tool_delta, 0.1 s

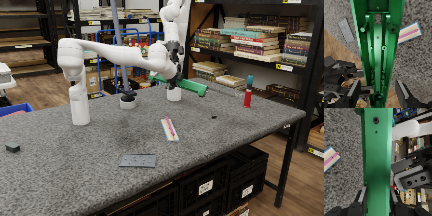R 74 354 1253, 29 51 81, 35 -85 40, 36. L 66 325 1313, 9 88 -47, 33 42 85, 60. Camera 628, 0 37 93, 100 -1 0

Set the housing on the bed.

R500500500500500500464 L501499517500500500500
